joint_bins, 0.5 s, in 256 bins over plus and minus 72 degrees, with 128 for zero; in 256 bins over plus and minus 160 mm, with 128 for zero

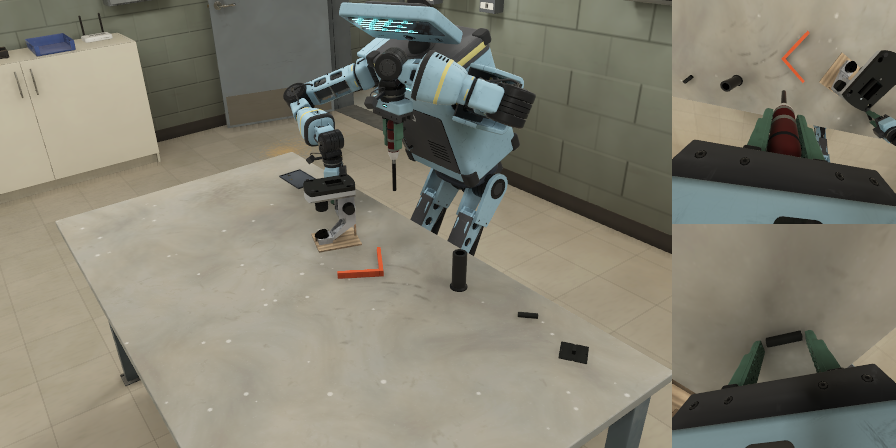R joints 89 44 -98 125 61 -81 127, 345 -165 23, -1 0 -100, -68 -74 0, 58. L joints 137 57 -87 108 -70 107 -126, 437 298 384, 0 0 -100, 0 -100 0, 31. Torso joints 434. Base. Camera 1374 1518 983, -46 -75 -48, -83 55 -6

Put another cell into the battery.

128 128 128 128 128 128 128 127 128 128 128 128 128 128 128 49 128 128 128 128
